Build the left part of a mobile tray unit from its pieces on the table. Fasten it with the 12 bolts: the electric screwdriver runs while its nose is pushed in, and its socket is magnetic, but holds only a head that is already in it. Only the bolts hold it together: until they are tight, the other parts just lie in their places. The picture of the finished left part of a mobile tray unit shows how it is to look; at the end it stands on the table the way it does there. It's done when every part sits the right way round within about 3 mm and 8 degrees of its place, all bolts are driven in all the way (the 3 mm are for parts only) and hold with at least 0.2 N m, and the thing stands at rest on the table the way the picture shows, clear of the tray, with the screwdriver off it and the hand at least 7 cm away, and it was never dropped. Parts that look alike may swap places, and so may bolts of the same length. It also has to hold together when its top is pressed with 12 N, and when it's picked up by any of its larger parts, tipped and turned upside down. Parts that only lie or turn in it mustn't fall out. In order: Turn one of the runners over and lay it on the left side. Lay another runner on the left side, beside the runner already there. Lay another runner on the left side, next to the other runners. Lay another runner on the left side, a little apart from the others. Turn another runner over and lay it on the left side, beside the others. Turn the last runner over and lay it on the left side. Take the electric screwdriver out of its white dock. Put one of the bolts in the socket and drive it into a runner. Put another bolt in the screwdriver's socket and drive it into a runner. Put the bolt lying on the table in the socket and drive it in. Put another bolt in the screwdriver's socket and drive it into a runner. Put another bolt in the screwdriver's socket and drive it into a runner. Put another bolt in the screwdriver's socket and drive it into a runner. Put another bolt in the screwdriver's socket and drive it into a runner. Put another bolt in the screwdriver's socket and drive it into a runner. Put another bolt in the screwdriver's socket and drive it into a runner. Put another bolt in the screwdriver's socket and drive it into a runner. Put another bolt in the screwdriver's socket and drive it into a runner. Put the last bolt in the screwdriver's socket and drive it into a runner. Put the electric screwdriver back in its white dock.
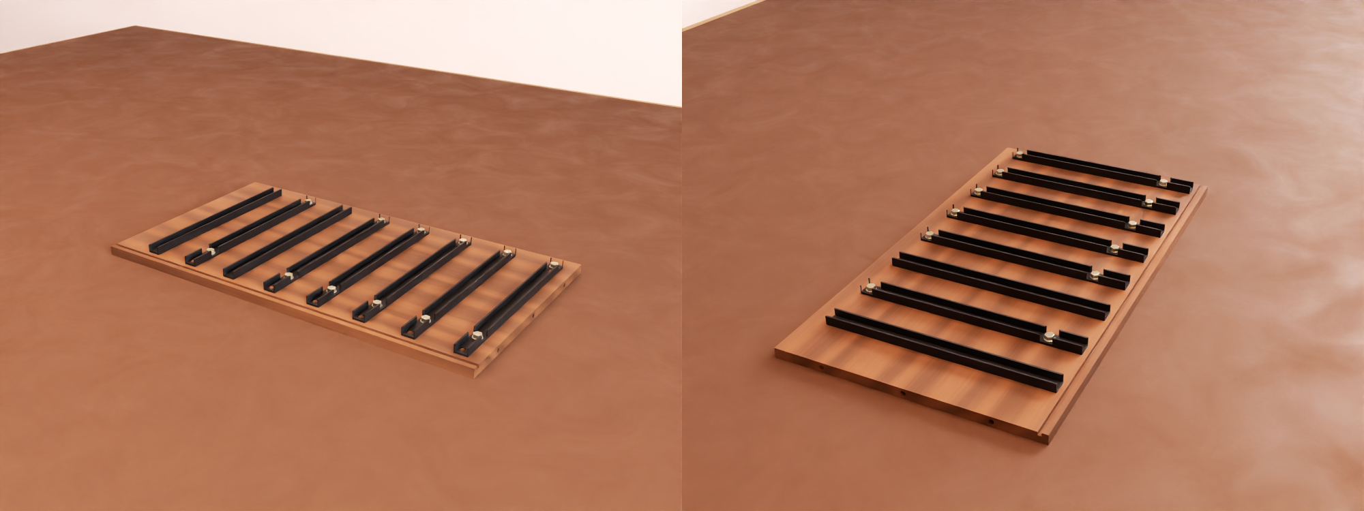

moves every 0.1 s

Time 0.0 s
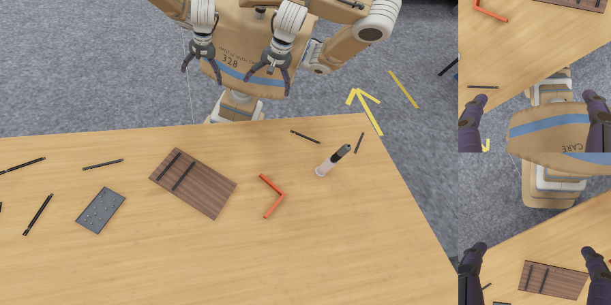C560 R496655417500600500594500467126t500426646i500574647e446585439 L552639395500600500406500533126t500575646i500426647e607574397

R501499501 L501499501
hold
hold
R500499501
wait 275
R501496501 L500496501
R501489502e501490501 L500489502e499490501
R501480502e501481501 L501480502e500481501
R500475502e500476500 L501475502e500476500
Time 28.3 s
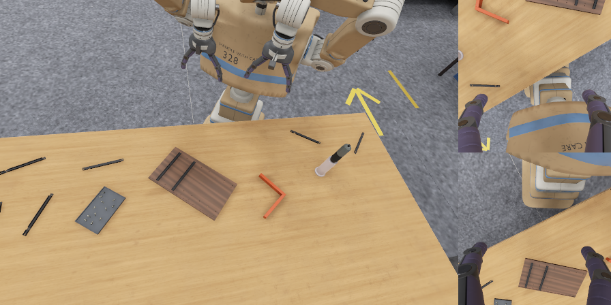C560 R496649417500600500594500467126t500426646i500574647e447581440 L552633396500600500406500533126t500575646i500426647e607570398

R500475501e500476500 L501476501e499476500
R500480500e500480500 L500480500e499480499
R501487500 L500487500
hold
hold
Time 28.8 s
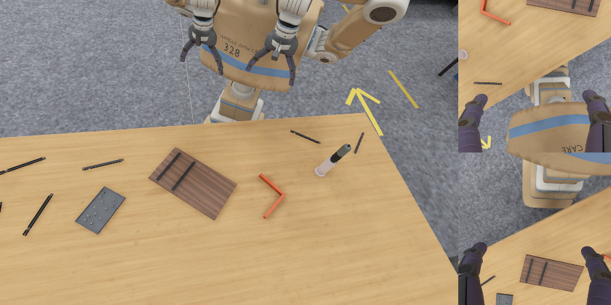C560 R496642417500600500594500467126t500426646i500574647e447573440 L552627395500600500405500533126t500575646i500426647e607562398

hold
hold
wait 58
B501499501
B504492504
B510481510
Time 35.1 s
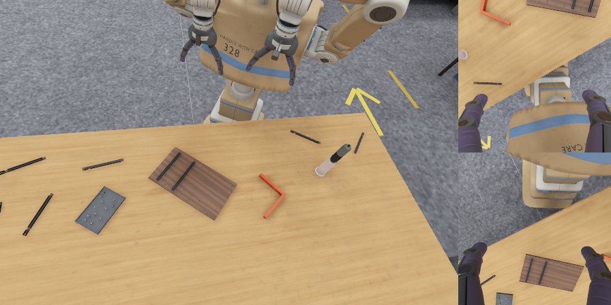C560 R496642417500600500595500467126t500426646i500574647e446573440 L552627395500600500405500532126t500575646i500426647e606562398

B517469517
B523459523
B527451528
B530446530
B531446530
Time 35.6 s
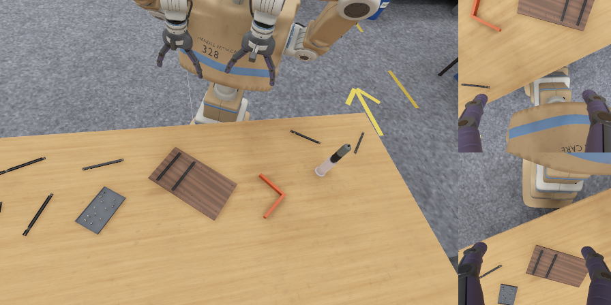C560 R475642408500600500597500476126t500426646i500574647e424573427 L532627391500600500403500524126t500575646i500426647e587562399

B529450528
B525455525
B519465519
B513476513
R503498502 B506488506
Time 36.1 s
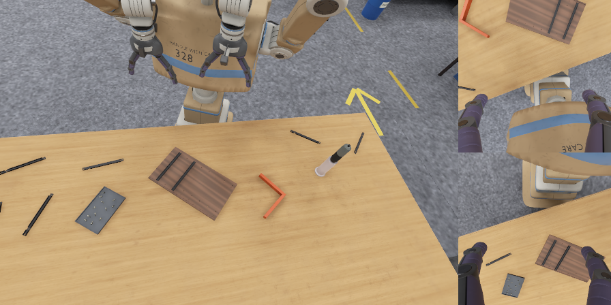C560 R456642398500600500599500483126t500426646i500574647e405573412 L515627386501600500401500516126t500575646i500426647e570562398

B504490505
B507481510
B512468518
B517457524
B521449528
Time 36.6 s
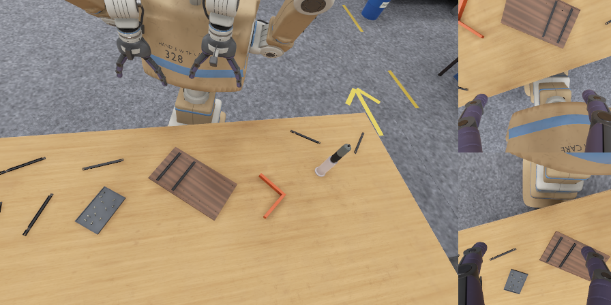C560 R446642393500600500599500488126t500426646i500574647e392573405 L505627384500600500401500512126t500575646i500426647e557562398

B523443531
B523442532
B521446529
B518454525
B513466519
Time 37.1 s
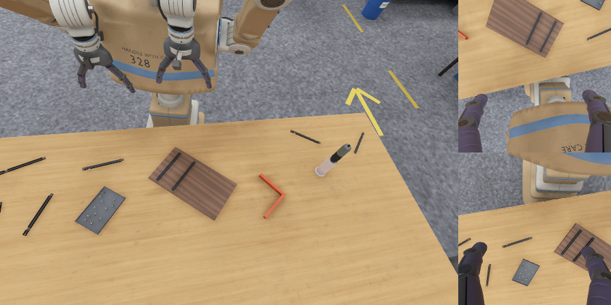C560 R423642380500600500600500499126t500426646i500574647e370573387 L483627377500600500400500501126t500575646i500426647e535562398

B508479511
B503489505
B502488506
B504477511
B507463517
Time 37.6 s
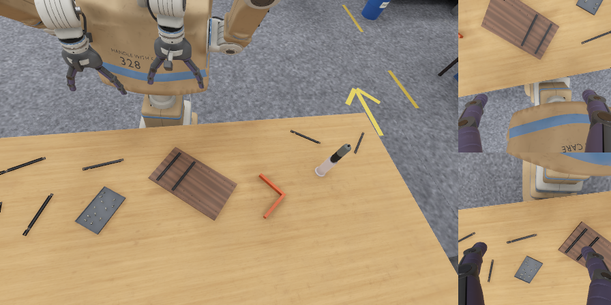C560 R417642377499600500600501502126t500426646i500574647e362573381 L478627376499600500400499497126t500575646i500426647e526562398

B509452522
B510444526
B512439529
B512440529
B511444527
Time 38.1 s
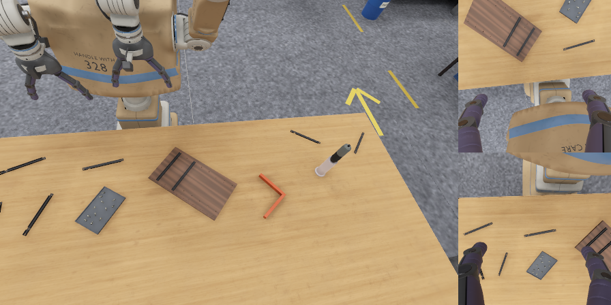C560 R393642367500600500599500512126t500426646i500574647e339573367 L453627372500600500401500488126t500575646i500426647e501562398

B509451522
B506462517
B504475512
B502490505
hold
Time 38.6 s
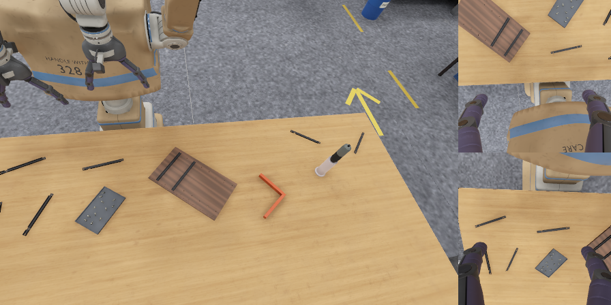C560 R380642361500600500599500517126t500426646i500574647e327573357 L440626369500600500402500483126t500575646i500426647e488562398

hold
hold
hold
hold
hold
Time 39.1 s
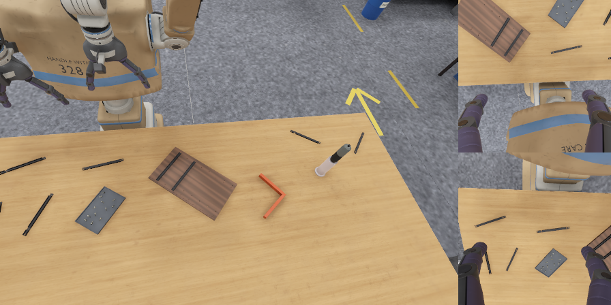C560 R380642360500600500599500517126t500426646i500574647e327573357 L440627369500600500402500483126t500575646i500426647e487562398

hold
hold
hold
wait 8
Rt500501500i500499500
R502505500500496500500t500512500i500488500
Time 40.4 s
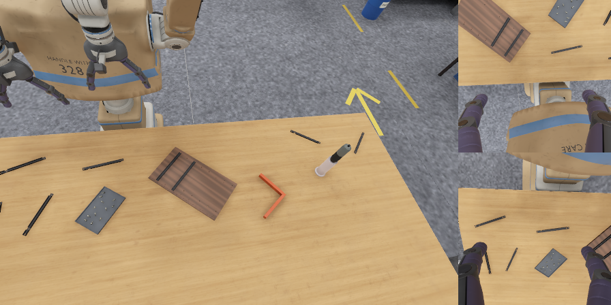C560 R381642361500600500599500517126t500426646i500573647e327573357 L440627369500600500402500483126t500575646i500426647e487562398

R506514498500489500500e504501498
R511524495500480500500t500510499i500490499e509501498
R516533493500472500500t500507499i500490499
R518539491500467499500t500506500i500489500
R518543490500465499500t500505500i500488500
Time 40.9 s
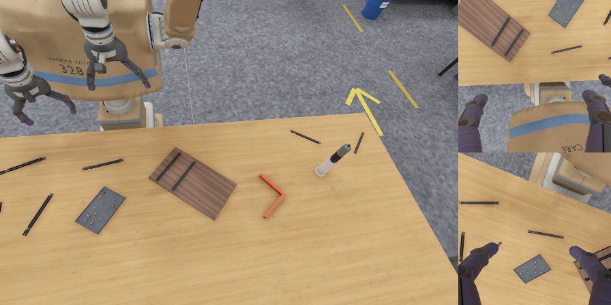C560 R387656358499600501585500553096t500442646i500555646e334576353 L440627369500600500402500483126t500575646i500426647e487562398

R517546490499463499500t500506500i500488498e523522483
R516546491499463499500t500507500i500488493
R514546493499463499500t500508500i500487487
R513545493499464499500t500508499i500488487
R513546492499464499500t500508495i500489491
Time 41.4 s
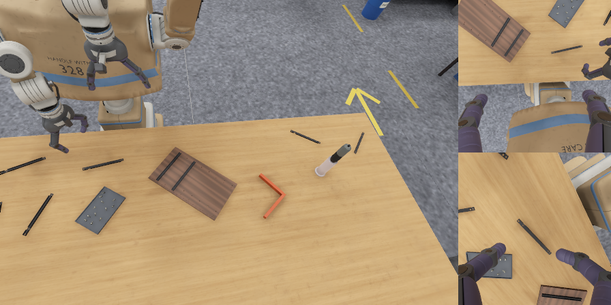C560 R395680353499600500535500594063t500453646i500533635e346589346 L441627369500600500402500483126t500575646i500426647e487562398

R514548492499463499500t500508492i500490496e523527491
R513547492499464499500t500509490i500491499
R512546492499465499500t500512489i500490500
R509539494499472499500t500510492i500495500
R505532496499479499500t500507496i500495500
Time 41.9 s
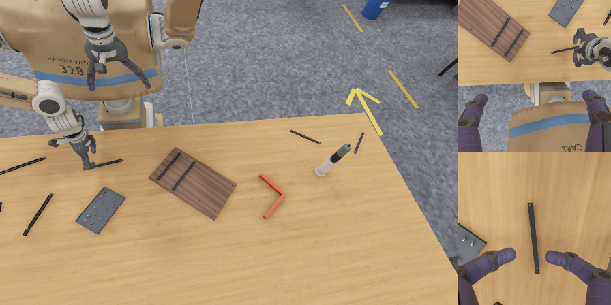C560 R401705349499600500475500597033t500470631i500520631e358603343 L441627369500600500402500483126t500575646i500426647e487562398

R502523498499489499500t500505499
R500518500500495499500t500505500
R499512501t500508500
Rt500506500
R499500500499500500500t500504500
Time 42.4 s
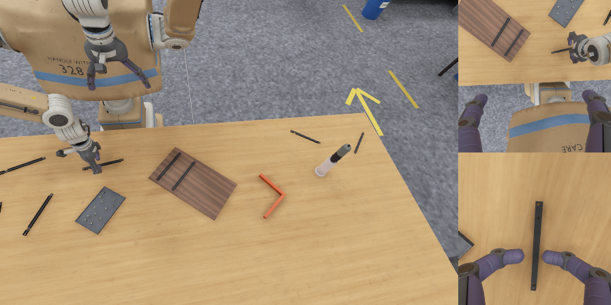C560 R402713348500600500464500593021t500480630i500517631e360610342 L441627369500600500402500483126t500575646i500426647e487562398

Rt500499499i500498499
Rt500501499i500495498
R500498501t500504498i500492496
Rt500502501i500502501
hold
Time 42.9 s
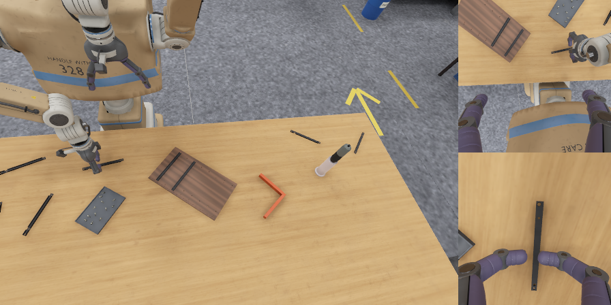C560 R402713348500600500464500593012t500483629i500512629e360609342 L441627369500600500402500483126t500575646i500426647e487562398

Ri500505502
hold
hold
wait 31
R499504502500501500500
R498511504500502500500
